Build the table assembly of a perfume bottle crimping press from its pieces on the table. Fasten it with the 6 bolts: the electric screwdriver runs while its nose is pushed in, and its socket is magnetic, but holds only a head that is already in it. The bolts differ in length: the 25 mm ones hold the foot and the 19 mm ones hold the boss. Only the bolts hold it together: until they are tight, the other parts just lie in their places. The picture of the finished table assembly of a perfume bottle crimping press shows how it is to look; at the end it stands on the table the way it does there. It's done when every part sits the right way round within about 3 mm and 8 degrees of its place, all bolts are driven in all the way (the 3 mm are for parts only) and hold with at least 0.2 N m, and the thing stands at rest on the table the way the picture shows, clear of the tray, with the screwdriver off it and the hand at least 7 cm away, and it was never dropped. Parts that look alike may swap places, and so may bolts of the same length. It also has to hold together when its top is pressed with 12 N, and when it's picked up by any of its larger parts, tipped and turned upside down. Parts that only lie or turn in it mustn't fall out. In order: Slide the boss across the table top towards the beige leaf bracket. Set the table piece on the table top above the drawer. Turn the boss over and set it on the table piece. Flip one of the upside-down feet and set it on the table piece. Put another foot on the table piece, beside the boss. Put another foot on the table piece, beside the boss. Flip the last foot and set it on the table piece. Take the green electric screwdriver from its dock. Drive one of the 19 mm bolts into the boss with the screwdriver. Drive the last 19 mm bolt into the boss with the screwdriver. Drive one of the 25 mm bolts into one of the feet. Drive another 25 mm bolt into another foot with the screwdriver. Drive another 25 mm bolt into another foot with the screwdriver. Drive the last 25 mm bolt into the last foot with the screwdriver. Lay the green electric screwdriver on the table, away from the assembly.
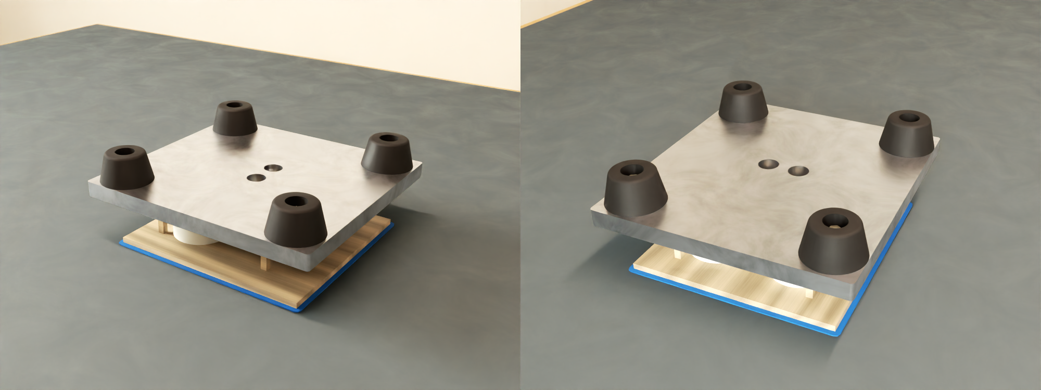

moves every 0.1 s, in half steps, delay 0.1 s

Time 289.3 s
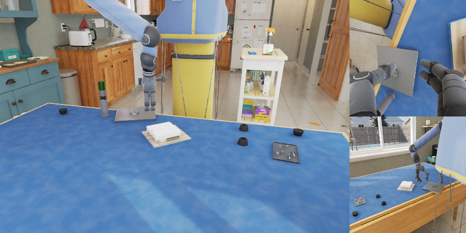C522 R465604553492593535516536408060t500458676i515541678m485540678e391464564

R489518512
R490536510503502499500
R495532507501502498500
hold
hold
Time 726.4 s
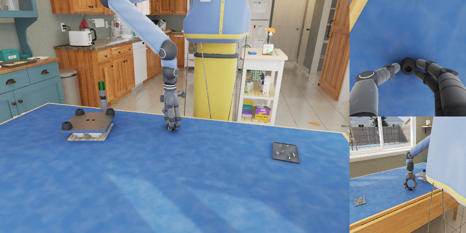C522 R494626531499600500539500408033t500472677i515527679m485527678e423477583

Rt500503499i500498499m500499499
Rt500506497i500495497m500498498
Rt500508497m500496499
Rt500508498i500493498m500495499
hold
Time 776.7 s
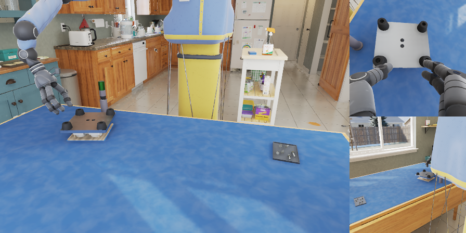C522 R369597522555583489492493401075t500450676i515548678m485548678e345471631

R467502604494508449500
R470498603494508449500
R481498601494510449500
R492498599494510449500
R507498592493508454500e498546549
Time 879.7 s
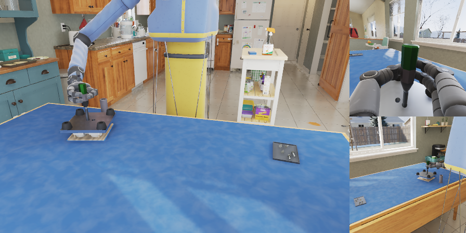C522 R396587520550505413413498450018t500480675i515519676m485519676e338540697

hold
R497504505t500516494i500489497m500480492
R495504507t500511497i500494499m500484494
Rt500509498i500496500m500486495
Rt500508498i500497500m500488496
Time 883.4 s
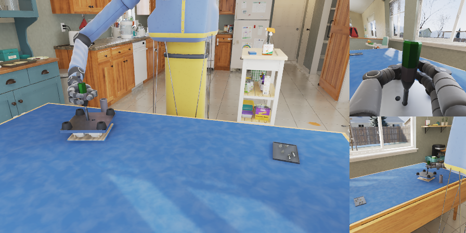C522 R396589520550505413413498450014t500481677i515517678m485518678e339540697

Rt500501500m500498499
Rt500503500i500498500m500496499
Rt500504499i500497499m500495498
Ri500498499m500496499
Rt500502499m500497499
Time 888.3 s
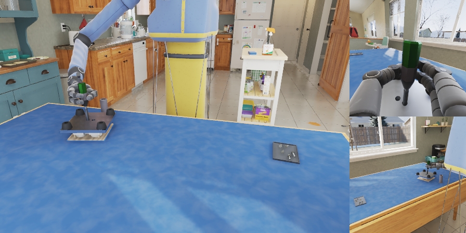C522 R396589520550505413413498450014t500481677i515517678m485518679e339540697

hold
hold
hold
hold
hold
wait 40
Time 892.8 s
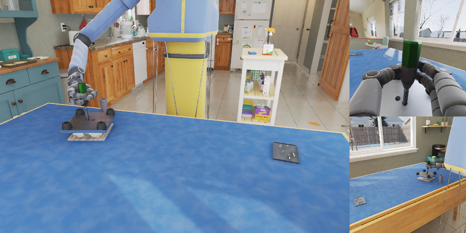C522 R396589520550505413413498450014t500481677i515517678m485518679e339540697

hold
hold
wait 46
R502498501t500500499m500499499
Rt500501500m500499500
Rt500499500i500501500m500501500
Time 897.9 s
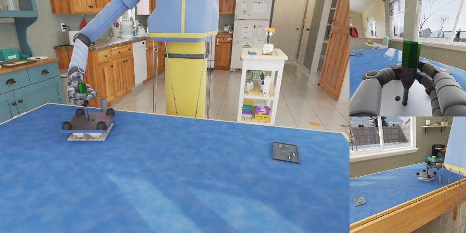C522 R396589520550505413413498450014t500481677i515517678m485518679e339540697

Rt500497500i500503500m500503500
Rt500496500i500505500m500504500
Rt500493500i500507500m500507500
Rt500487500i500514500m500514499
Ri500513500
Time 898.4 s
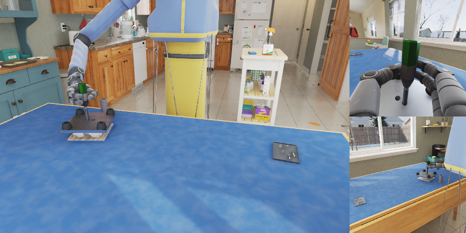C522 R396589520550505413413498450030t500473677i515525678m485526679e339540697

Ri500509500m500508499
Rm500503500
hold
hold
R501496503498498499500
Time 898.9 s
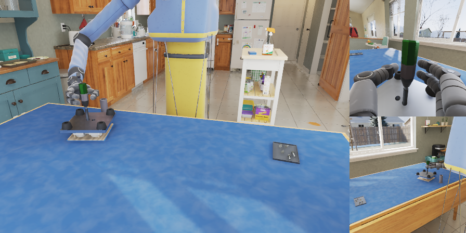C522 R396589520550505413413498450046t500465677i515533678m485534678e339540697

R498494506497492498500
R495492507496488495500
R495492507496486495500
R497492508495486497500
R497490508495486497500
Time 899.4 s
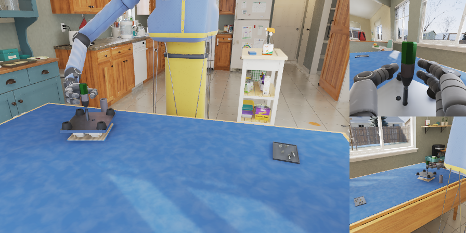C522 R395588522558500419419500442046t500465677i515533678m485534678e338539695

R498492506496488495500
hold
hold
R503496502500498500500
hold
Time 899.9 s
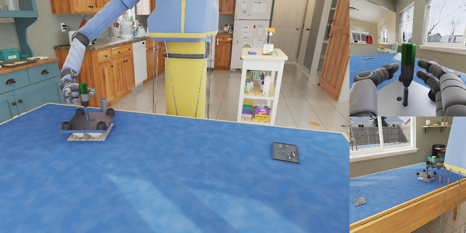C522 R394587523562497422422501437046t500465677i515533678m485534678e337539694

R502496501
hold
hold
hold
hold
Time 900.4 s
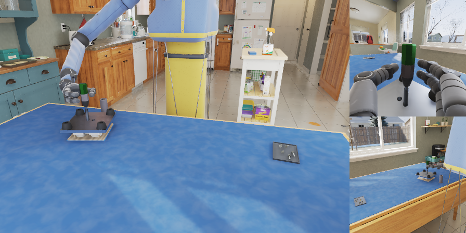C522 R394587523563497422422501437046t500465677i515533678m485534678e337539694

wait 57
Rt500502500i500498500m500498500
R504498501t500504499
R507500497t500509498i500495499m500494499
R507500497t500517495i500488497m500487497
Rt500526490i500480494m500479494
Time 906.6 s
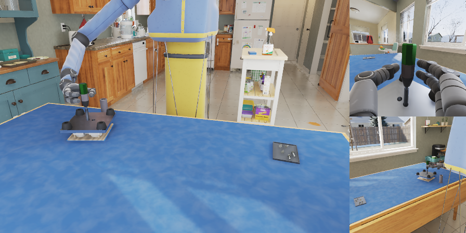C522 R395587522563497422422501437037t500471676i515530677m485530678e338539693

Rt500527489i500477493m500478493
R502498501t500526489i500478493m500478493
hold
hold
hold
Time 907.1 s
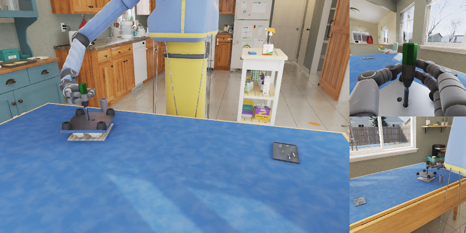C522 R395587522563497422422501437026t500477674i515525677m485525677e338539693

hold
hold
hold
hold
hold
hold
hold
hold
hold
hold
hold
Rm500478492
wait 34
Ri500478493
hold
hold
hold
hold
hold
hold
hold
hold
hold
hold
hold
hold
hold
hold
Ri500478492
R502498501
R502500501
R502502501
R502504501
R502504501
Rt500525490
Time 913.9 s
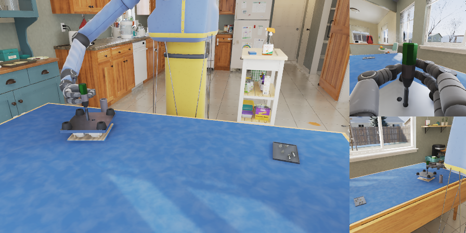C522 R395588522563497422422501437026t500477674i515525677m485525677e338540693

R502502501
R500504500t500523491i500475490m500476490
Ri500477491m500477491
Rt500525489
R501502503i500478492m500478492
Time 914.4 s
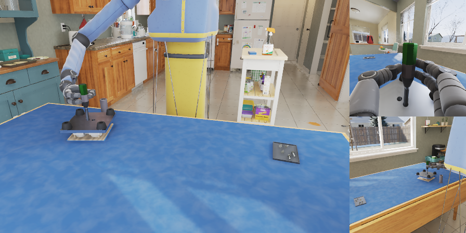C522 R395588522563497422422500437026t500477675i515525677m485525677e338540692

hold
hold
R502504501
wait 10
R502498501
R501486503
R501476503
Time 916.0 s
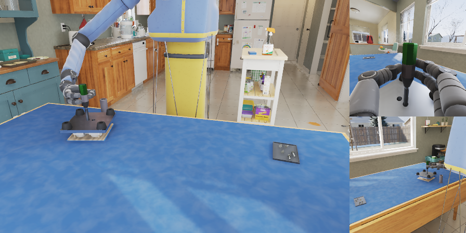C522 R395588522563497422422501437026t500477675i515525677m485525677e338539693

R502468501
R504452501e486480503
R505444503499500502500
R503442502
R502464501
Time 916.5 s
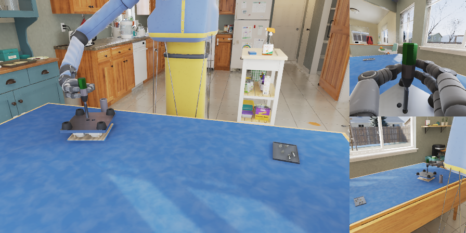C522 R395578522563498422422500437026t500477675i515525677m485525677e334534695

hold
hold
hold
hold
R503494502
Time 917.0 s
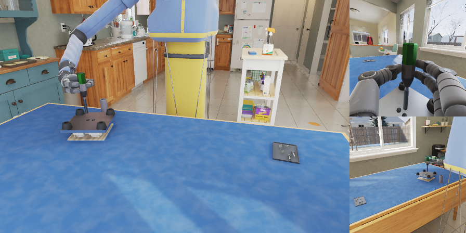C522 R395575522563498422422500437026t500477675i515525677m485525677e334534695

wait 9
Rm500479492
hold
hold
hold
hold
hold
hold
hold
hold
Ri500478491
hold
hold
hold
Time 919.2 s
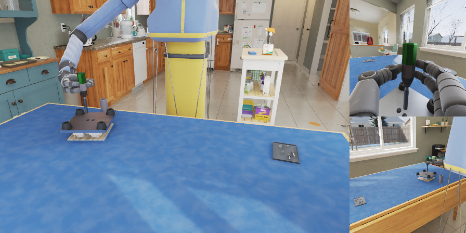C522 R395575522563498422422500437026t500477675i515525677m485525677e334534695

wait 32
B500503500
B500511500
B501520500
B501530500
B501539500
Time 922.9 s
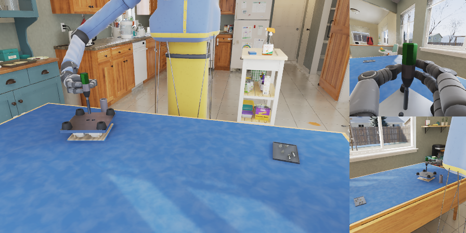C522 R402575520563497422422500437026t500477675i515525677m485525677e342534692

B501547500
B501554500
B501560499
B502565499
B502568500
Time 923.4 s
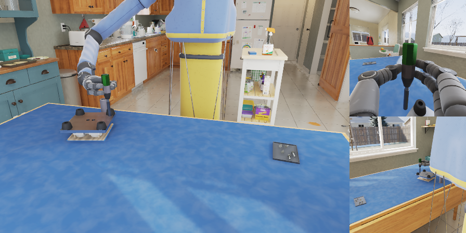C522 R431575511563498422422500437026t500477675i515525677m485525677e370534684

B501569500
B501570500
B502568500
B502565500
B501561500
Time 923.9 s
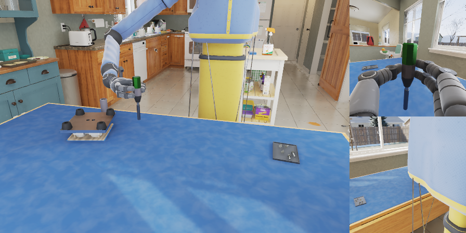C522 R466575500563498422422500437026t500477675i515525677m485525677e405534674

B501555500
B501548500
B501540500
B501531500
B501522500
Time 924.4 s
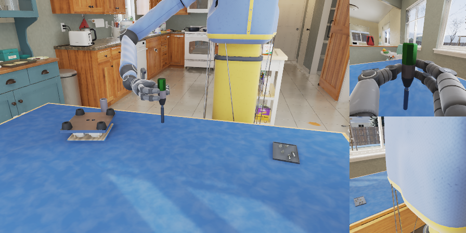C522 R489575493563498422422500437026t500477675i515525677m485525677e428534667

B500512500
hold
hold
hold
hold
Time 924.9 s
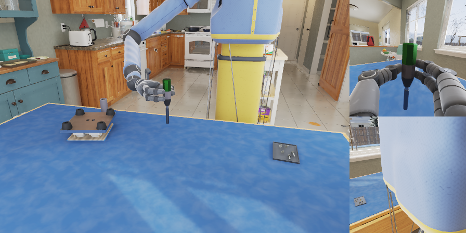C522 R491575493563497422422500437026t500477675i515525677m485525677e431534666

hold
hold
hold
hold
hold
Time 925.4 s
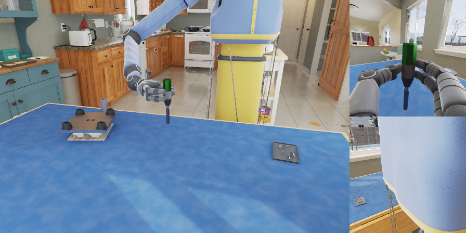C522 R492575493563498422422500437026t500477675i515525677m485525677e431534666

hold
hold
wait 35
R506496502
R525500503499494512500
R549506502500486524500
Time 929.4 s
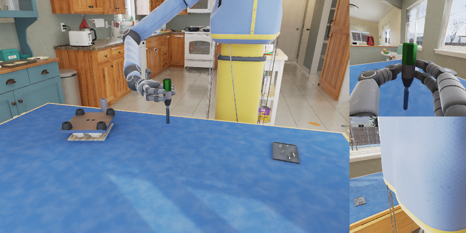C522 R494576493564499423423498436026t500477675i515525677m485525677e431533665

R569510502499478536500
R584514505499474543500
R593514506500472546500
R598516507501472547500
R599516505500472549500e491472421
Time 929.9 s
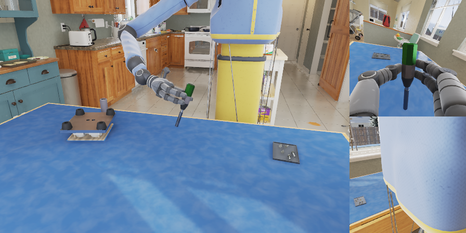C522 R516582494575525438445472422026t500477675i515525677m485525677e426526651

R600514503500472549500
R598514502500472549500
R598516502501470547500
R600514503501470547500e522488391
R599512505501470544500
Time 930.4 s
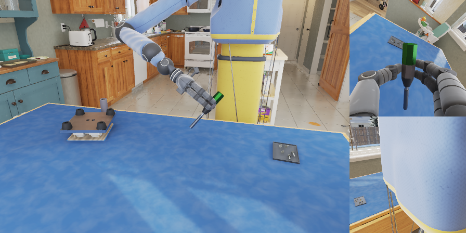C522 R542588495570557457483455412026t500477675i515525677m485525677e429523626

R600512506502466543500
R599514505503464538500
R599514500506460533500e563484359
R598516499510456528500
R598514499510454524500
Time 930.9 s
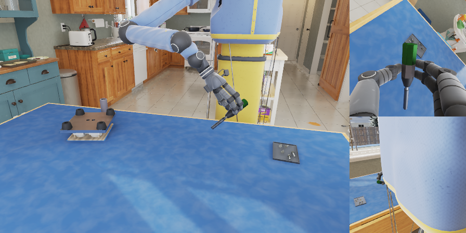C522 R568594496558579482529459414026t500477675i515525677m485525677e444520591

R597518501511452522500
R597516501511452522500
R597516501511454522500e619464366
R591514502511458520500e619444370
R587512501511460520500e620420376
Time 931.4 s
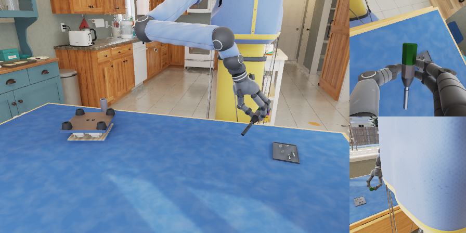C522 R592600497544589512569475432026t500477675i515525677m485525677e473512556

R580512500509462518500e628412384
R579512498507462517500
R577512502507462517500
R577514505507464517500
R573518504507466517500
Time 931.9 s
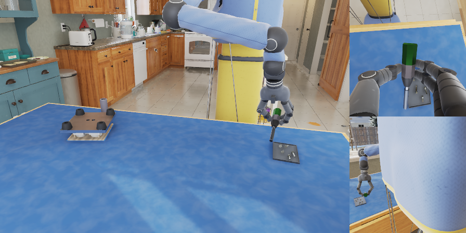C522 R612605497521593531591492460026t500477675i515525677m485525677e510497532

R564524505507472515500e643478462
R539528503502484508500e594478477
R514528500499494504500e547484489
R502516501
hold
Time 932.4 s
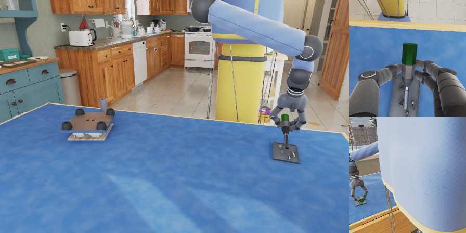C522 R621613498510592537596500473026t500477675i515525677m485525677e532493527

R499494502498500499500
hold
hold
hold
hold
hold
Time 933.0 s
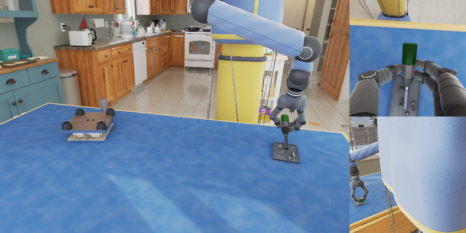C522 R621613498510593536596500473026t500477675i515525677m485525677e531493527

R502496501
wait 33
Rm500479493
hold
hold
hold
hold
hold
hold
hold
Rm500479492
hold
hold
hold
hold
hold
hold
hold
Ri500478492
hold
hold
hold
hold
hold
hold
hold
hold
hold
hold
hold
hold
hold
hold
hold
hold
hold
hold
R502500497501496506500e537484492
R504506488503490517500e592462483
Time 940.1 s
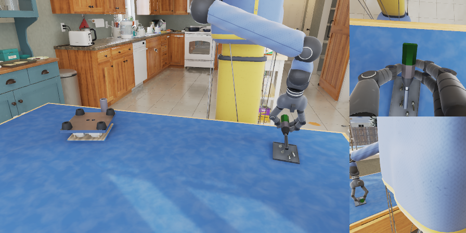C522 R620613498510593537596500473026t500477675i515525677m485525677e533492526

R506506480502488521500e615460485
R505506479500490517500e598472492
R500502483500494510500e566480497
R497500491e538486497
R495498494
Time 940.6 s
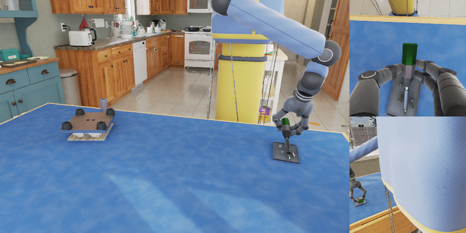C522 R621615493495592539597513481026t500477675i515525677m485525677e553485524

R497498493e516488499
R501500496
R501500496e518488498
R498502496
R499502494
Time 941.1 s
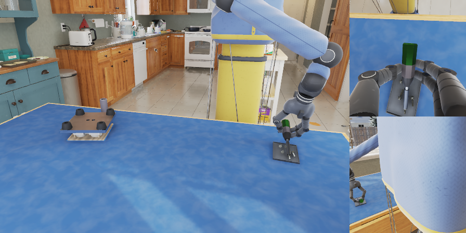C522 R620616491495592539597513481026t500477675i515525677m485525677e556482523

R498502496
R498500496
R499500497
hold
hold
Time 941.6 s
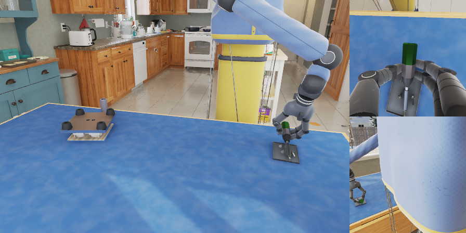C522 R619618490495592539597513481026t500477675i515525677m485525677e557482523

hold
hold
hold
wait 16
R501498503499500502500
R502502504494500501500
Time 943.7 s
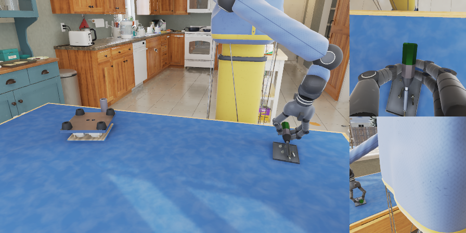C522 R619618490495592538597513481026t500477675i515525677m485525677e557482523

R502504504493500500500
R501504503492500502500
R501504503492500502500
R501504503493500503500
R499504504493500503500
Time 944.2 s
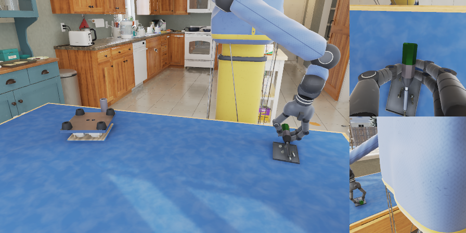C522 R620620490494595532597513480026t500477675i515525677m485525677e554482523

R502504504492500502500
R501504503493500500500
R499502502494500501500
R499488502498500499500
R500470500506500495500
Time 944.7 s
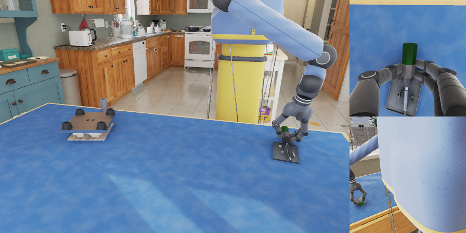C522 R620622490492596526597513479026t500477675i515525677m485525677e551482523

R492456497510502490500e476482496
R484452499510504485500
R469456506509504484500
R455466513507504486500
R452472513505504489500
